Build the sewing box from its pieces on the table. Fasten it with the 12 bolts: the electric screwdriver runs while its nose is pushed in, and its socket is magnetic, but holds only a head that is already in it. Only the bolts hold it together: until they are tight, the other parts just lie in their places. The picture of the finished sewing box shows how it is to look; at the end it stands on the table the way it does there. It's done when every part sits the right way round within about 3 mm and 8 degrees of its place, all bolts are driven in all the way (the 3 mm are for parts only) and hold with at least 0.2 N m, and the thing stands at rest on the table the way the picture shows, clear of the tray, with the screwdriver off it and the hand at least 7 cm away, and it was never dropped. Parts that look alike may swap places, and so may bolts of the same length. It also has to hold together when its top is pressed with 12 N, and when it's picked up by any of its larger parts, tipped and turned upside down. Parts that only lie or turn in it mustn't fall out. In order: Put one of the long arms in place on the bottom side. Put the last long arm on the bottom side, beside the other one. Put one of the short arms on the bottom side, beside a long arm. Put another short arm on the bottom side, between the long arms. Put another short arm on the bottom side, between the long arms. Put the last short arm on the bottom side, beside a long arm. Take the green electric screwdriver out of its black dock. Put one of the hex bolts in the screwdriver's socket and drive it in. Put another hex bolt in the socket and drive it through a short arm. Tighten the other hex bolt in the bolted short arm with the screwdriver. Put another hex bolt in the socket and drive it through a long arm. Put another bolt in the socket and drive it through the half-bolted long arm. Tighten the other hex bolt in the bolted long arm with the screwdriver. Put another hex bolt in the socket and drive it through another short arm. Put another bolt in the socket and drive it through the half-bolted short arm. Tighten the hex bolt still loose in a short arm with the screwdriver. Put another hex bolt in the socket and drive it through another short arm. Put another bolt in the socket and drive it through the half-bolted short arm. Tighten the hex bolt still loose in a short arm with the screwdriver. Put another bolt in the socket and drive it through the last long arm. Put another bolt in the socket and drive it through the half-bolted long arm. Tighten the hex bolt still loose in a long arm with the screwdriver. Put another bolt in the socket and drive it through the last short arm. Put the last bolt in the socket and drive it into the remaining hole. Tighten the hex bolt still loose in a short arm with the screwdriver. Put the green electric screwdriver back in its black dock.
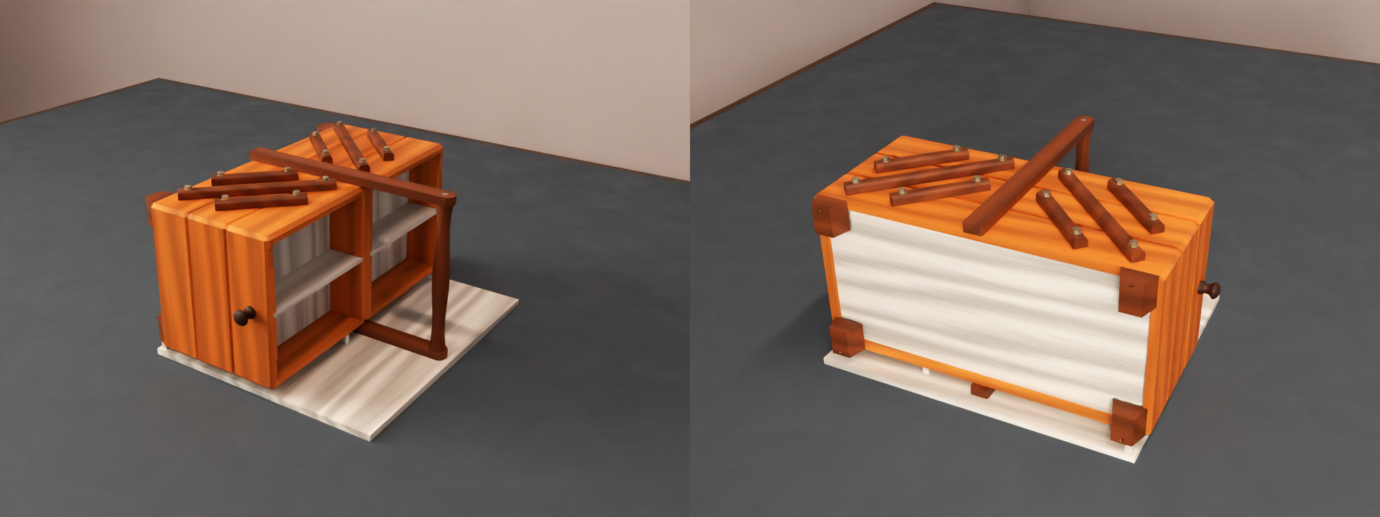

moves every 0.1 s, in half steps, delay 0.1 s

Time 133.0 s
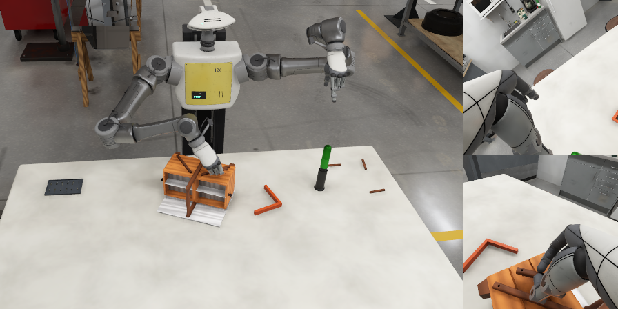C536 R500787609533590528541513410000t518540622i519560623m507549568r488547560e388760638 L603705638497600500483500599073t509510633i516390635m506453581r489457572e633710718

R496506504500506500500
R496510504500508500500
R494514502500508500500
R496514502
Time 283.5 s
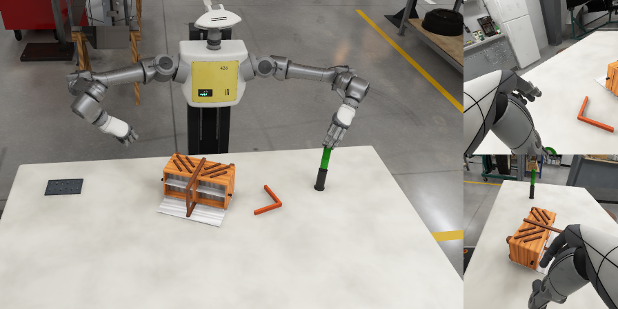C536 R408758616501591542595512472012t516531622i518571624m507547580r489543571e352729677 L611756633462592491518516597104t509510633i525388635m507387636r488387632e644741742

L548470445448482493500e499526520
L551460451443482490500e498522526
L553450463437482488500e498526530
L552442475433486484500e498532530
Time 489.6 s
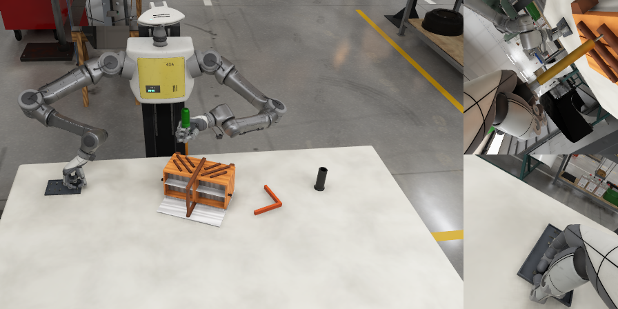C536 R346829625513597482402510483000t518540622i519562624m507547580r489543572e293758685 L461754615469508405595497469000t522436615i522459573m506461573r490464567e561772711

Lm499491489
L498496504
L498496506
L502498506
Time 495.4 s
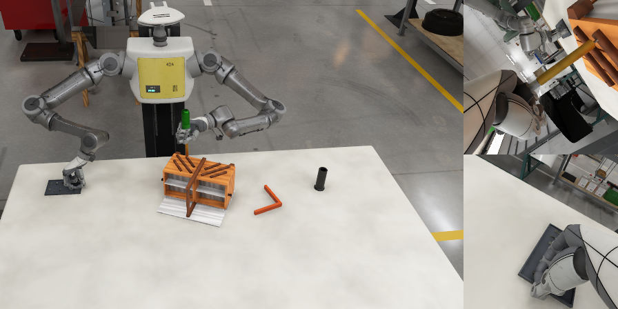C536 R346830625513597482402510483000t519544622i520557623m507547574r489544566e294767688 L462756616469508405595497469000t522436615i522459573m506460573r490464567e561774712

Li500492488
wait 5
Lr500490491
hold
Lm500491488
Li501492488
hold
hold
hold
Lr499489492
hold
hold
hold
hold
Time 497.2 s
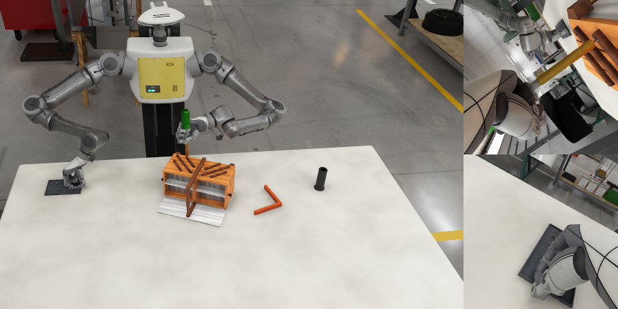C536 R346830625513597482402510483000t519544622i520557623m507547574r489544566e294767688 L462756616469508405595496469000t522436615i522459573m506461573r490464567e561774712

Lm499491489
Lr498490492
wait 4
Lm500491489
hold
hold
Lm501491488
Lr500490491
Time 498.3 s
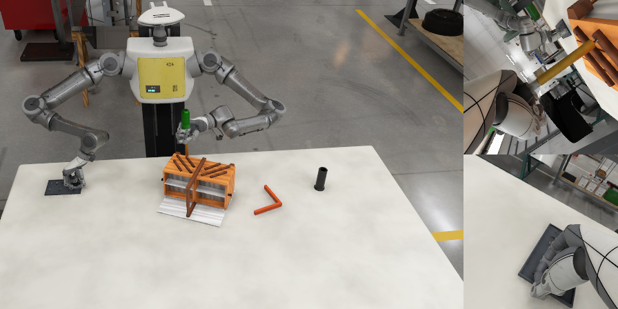C536 R346830625513597482402510483000t519544622i520557623m507547574r489544566e294767688 L462756616469508405595497469000t522436615i522459573m506460573r489464567e561774712

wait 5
Li501492487
L498500502
L498502500r499489492
L500506500m500491489
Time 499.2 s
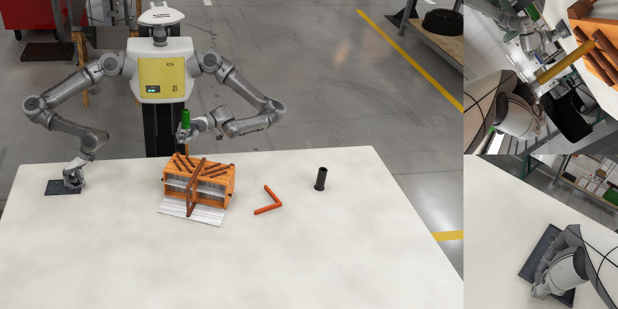C536 R346830625513597482402510483000t519544622i520557623m507547574r489544566e294767688 L462756615469508405595496469000t522436615i522459573m506461573r490464567e561774712

hold
L500506502
hold
hold
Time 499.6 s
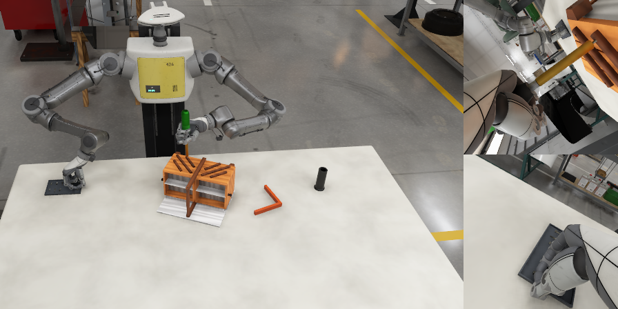C536 R346830625513597482402510483000t519544622i520557623m507547574r489544566e294767688 L462757615469509405595496469000t522436615i522459573m506461573r490464567e561774712

L500504502
hold
hold
hold
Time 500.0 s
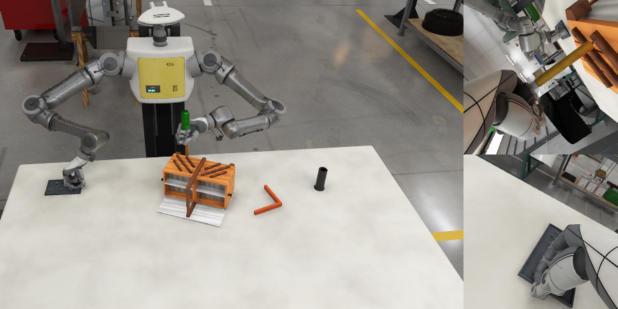C536 R346830625513597482402510483000t519544622i520557623m507547574r489544566e294767688 L462757615469509405595496469000t522436615i522459573m506461573r490464567e561774712

L500504502
Lr498490492
hold
L500504502m499491489
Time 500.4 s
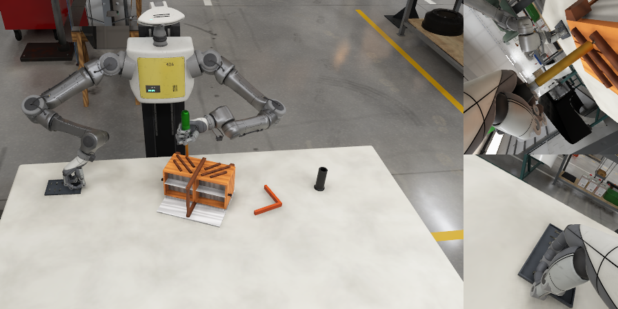C536 R346830625513597482402510483000t519544622i520557623m507547574r489544566e294767688 L462757615469509405595496469000t522436615i522459573m506461573r489464567e561774712

hold
hold
L500504502
Lm500491489r500489492
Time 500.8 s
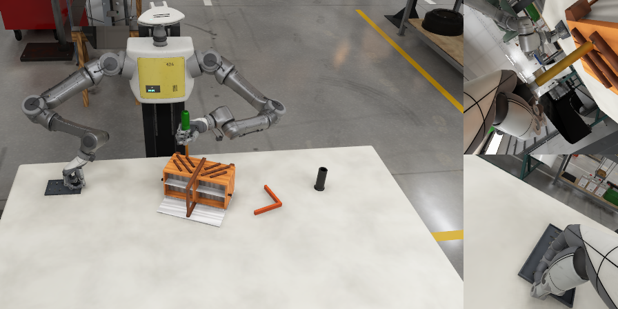C536 R346830625513597482402510483000t519544622i520557623m507547574r489544566e294767688 L462757615469509405595497469000t522436615i522459573m505461573r489464567e561774712

hold
L500504502m501491489
hold
Ri500498499
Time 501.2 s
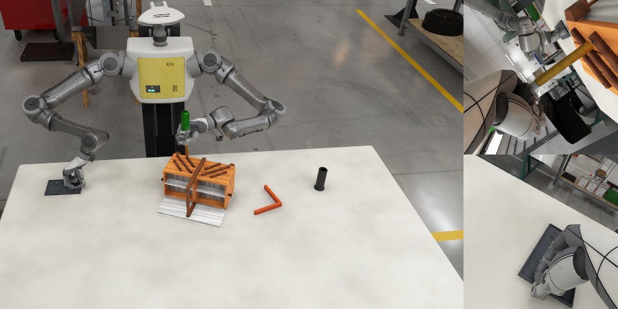C536 R346830625513597482402510483000t519544622i520557623m507547574r489544566e294767688 L462757615469509405595497469000t522436615i522459573m506460573r490464567e561774712

Lr499490491
hold
L500504502
hold
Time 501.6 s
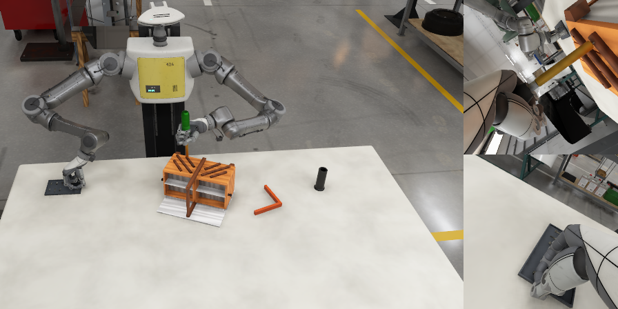C536 R346830625513597482402510483000t519544622i520557623m507547574r489544566e294767688 L462758615469509405595496469000t522436615i522459573m506461573r490464567e561774712

hold
L500504502
hold
Li500492488
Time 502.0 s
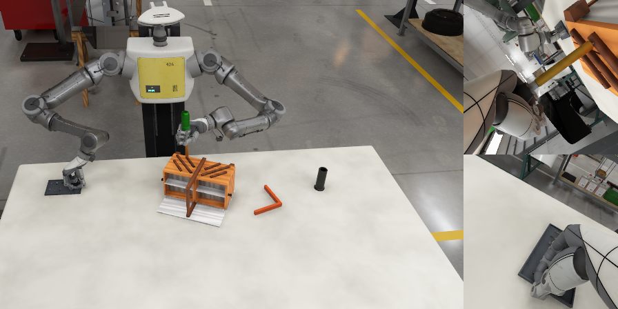C536 R346830625513597482402510483000t519544622i520557623m507547574r489544566e294767688 L462758615469509405595497469000t522436615i522459573m506461573r490464567e561775712

hold
hold
hold
hold
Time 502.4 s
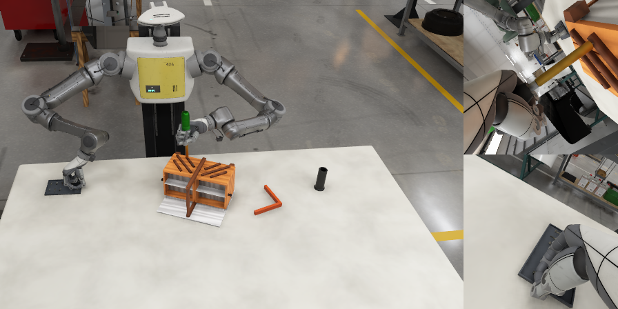C536 R346830625513597482402510483000t519544622i520557623m507547574r489544566e294767688 L462758615469509405595497469000t522436615i521459573m506461573r490464567e561775712

Lr499489492
hold
L500504504
hold
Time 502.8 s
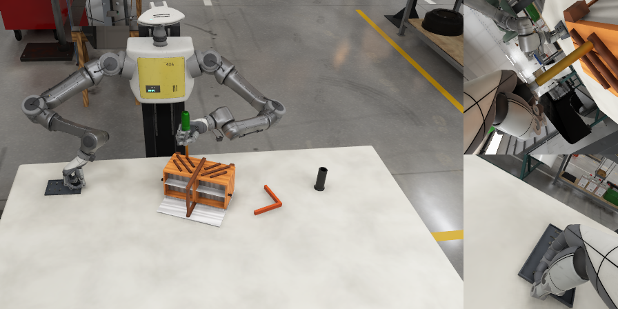C536 R346830625513597482402510483000t519544622i520557623m507547574r489544566e294767688 L462758615469509405595497469000t522436615i521459573m506460573r490464567e561775712

hold
Li501492487
L500504502
hold
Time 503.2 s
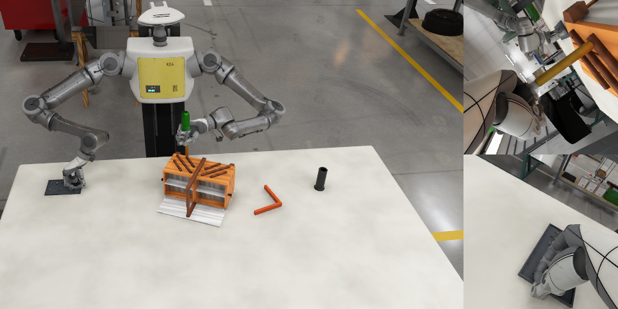C536 R346830625513597482402510483000t519544622i520557623m507547574r489544566e294767688 L462758615469509405595496469000t522436615i521459573m506460573r490464567e560775713

hold
Lm500491488
L500504502
hold
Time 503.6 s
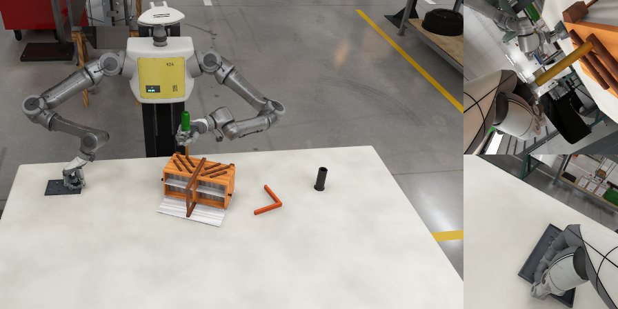C536 R346830625513597482402510483000t519544622i520557623m507547574r489544566e294767688 L462758615469509405595497469000t522436615i522459573m506461573r490464567e560775713

Li501492488
Lm500491489
L500504502
hold
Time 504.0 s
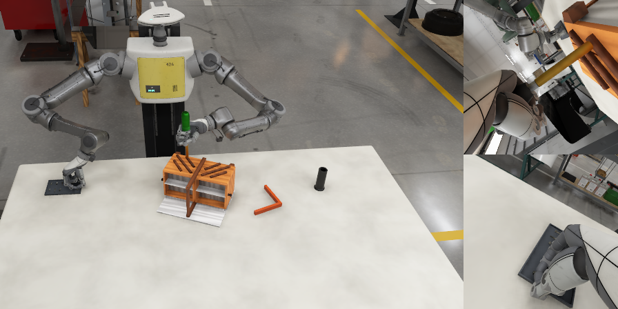C536 R346830625513597482402510483000t519544622i520557623m507547574r489544566e294767688 L462758615469509405595497469000t522436615i522459573m506461573r490464567e560775713

hold
L500504502
hold
hold
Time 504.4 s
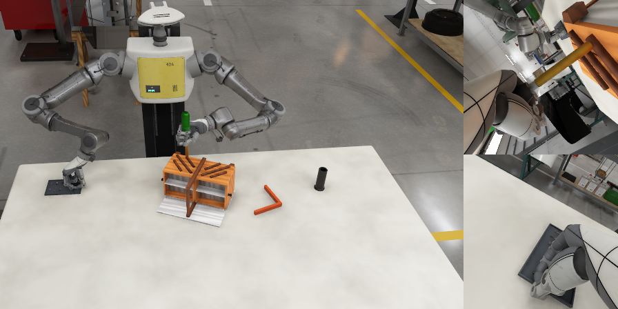C536 R346830625513597482402510483000t519544622i520557623m507547574r489544566e294767688 L462759615469509405595497469000t522436615i522459573m506461573r490464567e560775713

hold
hold
hold
hold
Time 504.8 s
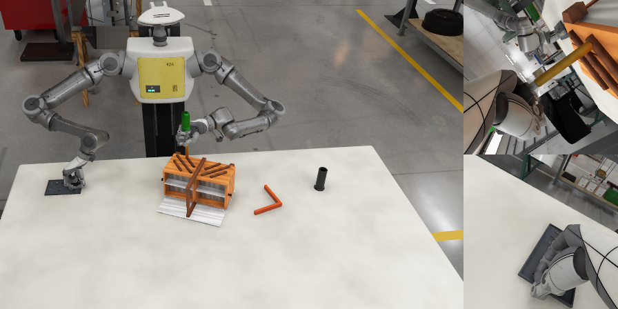C536 R346830625513597482402510483000t519544622i520557623m507547574r489544566e294767688 L462759615469509405595497469000t522436615i522459573m506461573r490464567e560775713

hold
hold
hold
hold
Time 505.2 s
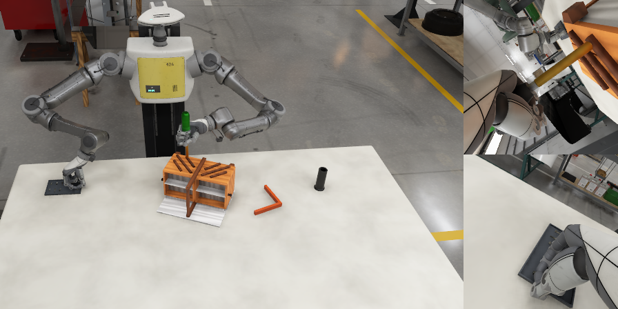C536 R346830625513597482402510483000t519544622i520557623m507547574r489544566e294767688 L462759615469509405595497469000t522436615i522459573m506461573r490464567e560775713

hold
hold
hold
L500502502
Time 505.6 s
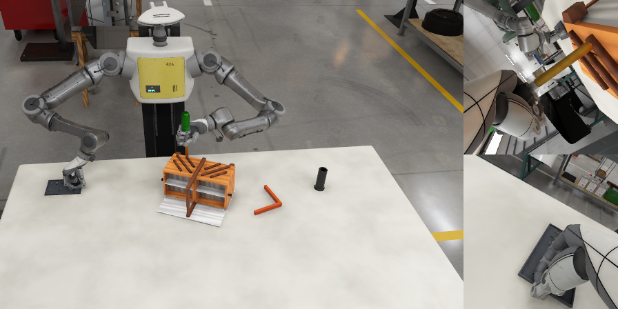C536 R346830625513597482402510483000t519544622i520557623m507547574r489544566e294767688 L462759615469509405595497469000t522436615i522459573m506461573r490464567e560775713

L500498502
L500494502i501492488
L500488502
L500482502
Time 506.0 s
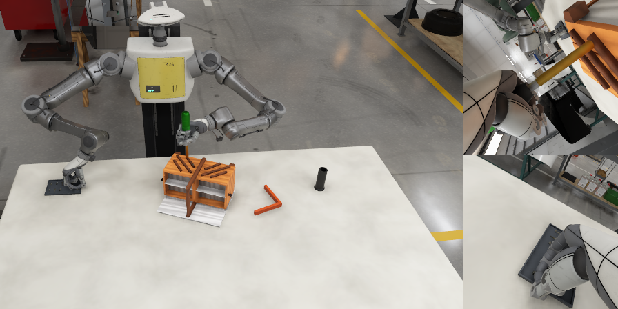C536 R346830625513597482402510483000t519544622i520557623m507547574r489544566e294767688 L462758615469509405595497469000t522436615i522459573m506461573r490464567e561774712

L500476502
L504480494m500491489
L513486479
L523490461
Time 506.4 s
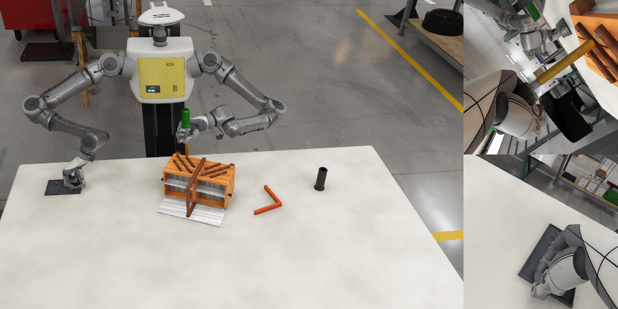C536 R346830625513597482402510483000t519544622i520557623m507547574r489544566e294767688 L463754614469508405595497469000t522436615i522459573m506461573r490464567e560774711

L529494450
L527500456
L518506473500500500500
L509508489
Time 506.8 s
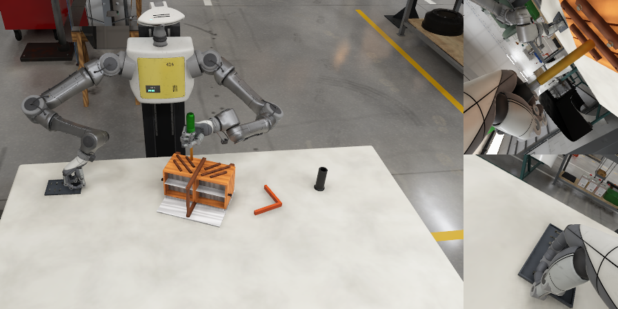C536 R346830625513597482402510483000t519544622i520557623m507547574r489544566e294767688 L468754604469508405595497468000t522436615i522459573m506461573r490464567e556778708

L502508498
L500506502
L500506500
L500504500
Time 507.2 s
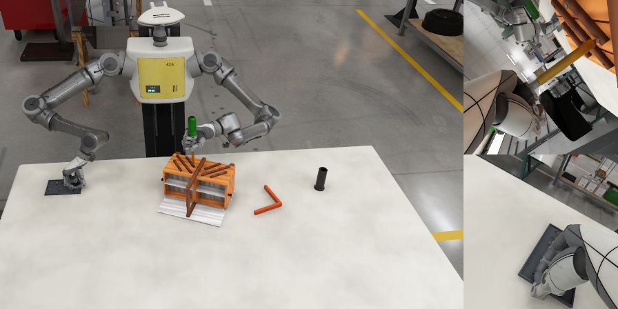C536 R346830625513597482402510483000t519544622i520557623m507547574r489544566e294767688 L469756603469507405595497469000t522436615i522459573m506461573r490464567e555780709

L500502500i500492488
L502502502
hold
L500502504
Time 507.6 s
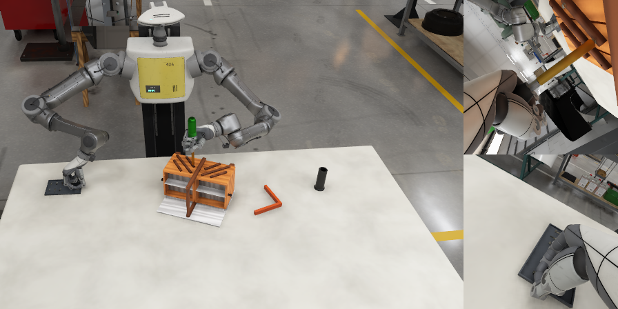C536 R346830625513597482402510483000t519544622i520557623m507547574r489544566e294767688 L469757603469508405595497469000t522436615i521459573m506461573r490464567e555780709

L498502502
hold
L498502500500500500500
L500500500
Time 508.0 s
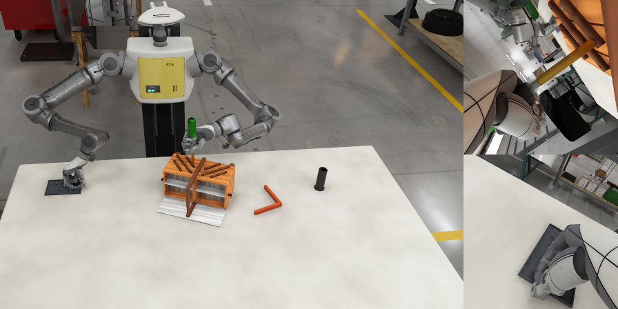C536 R346830625513597482402510483000t519544622i520557623m507547574r489544566e294767688 L469757603469509405595497469000t522436615i521459573m506461573r490464567e555780709

L502502500i501492488
L502502502
L500504502
hold
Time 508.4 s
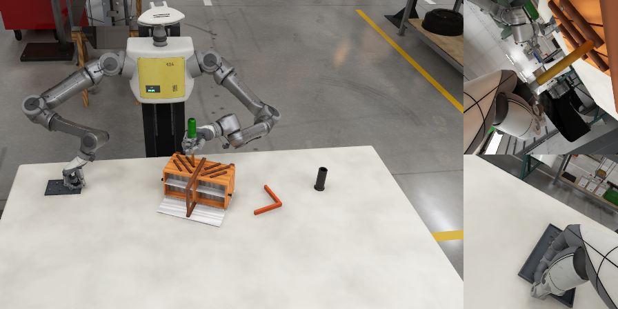C536 R346830625513597482402510483000t519544622i520557623m507547574r489544566e294767688 L469758603469509405595497469000t522436615i522459573m506461573r490464567e555780709

Lr499490491
L500504502
hold
hold
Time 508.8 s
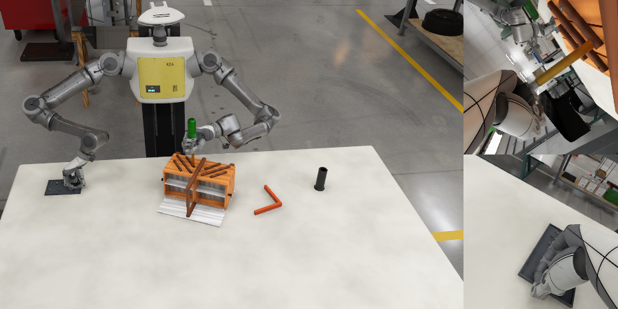C536 R346830625513597482402510483000t519544622i520557623m507547574r489544566e294767688 L469758603469509405595497469000t522436615i522459573m506461573r490464567e555780709

L502502502
hold
hold
L500502502
